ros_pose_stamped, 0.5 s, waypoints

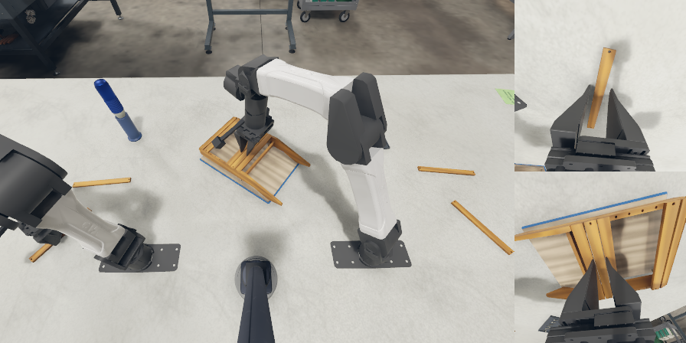R 347 28 838, 4 5 -100, 60 80 7, 19. L 109 544 776, 1 -1 -100, 57 82 0, 33. Camera -90 -1 1392, 55 -1 -84, -2 -100 0
right_pose: {position: {x: 0.3467, y: 0.0284, z: 0.8384}, orientation: {x: 0.315, y: 0.948, z: 0.030, w: 0.013}}
right_gripper: {position: 0.0191}
left_pose: {position: {x: 0.1089, y: 0.5445, z: 0.7755}, orientation: {x: 0.297, y: 0.955, z: -0.001, w: 0.006}}
left_gripper: {position: 0.0330}

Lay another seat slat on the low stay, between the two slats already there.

left_pose: {position: {x: 0.1061, y: 0.5449, z: 0.7746}, orientation: {x: 0.295, y: 0.955, z: -0.003, w: 0.005}}
